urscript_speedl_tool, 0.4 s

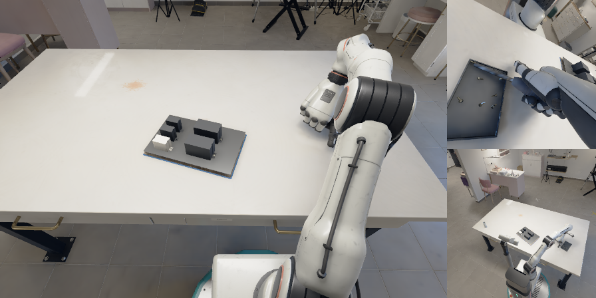R 356 605 600, 4 98 18, -60 16 -78, 0, tips 93 135 113, 30 46 98, 7 46 82, -16 47 79, -41 59 64. Base. Head 0 50. Camera 592, 0 77 64, 100 0 0

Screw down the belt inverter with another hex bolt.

speedl(in_tool([0.007, -0.002, 0.003, 0.00, 0.00, 0.00]), a=5)
rq_move(255)
set_thumb([0.000, 0.000, 0.000])
set_index([0.000, 0.000, 0.000])
set_middle([0.000, 0.000, 0.000])
set_ring([0.000, 0.000, 0.000])
set_little([0.000, 0.000, 0.000])
set_base([0.000, 0.000, 0.000])
set_head([0.00, 0.00])
